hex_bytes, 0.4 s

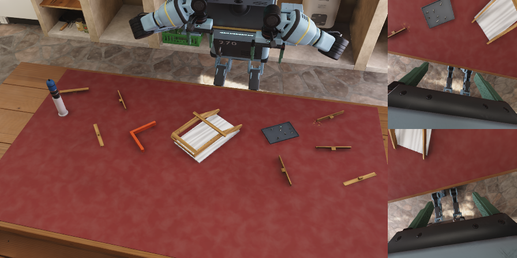R 0 948 1411, 0 100 0, -97 0 24, 93. L 290 947 1279, 1 100 1, -97 1 23, 110. Base. Camera 1241, -2 74 67, 100 3 0

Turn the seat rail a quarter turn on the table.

A4471391A7D5862B46AC1800800800800800800000800800800
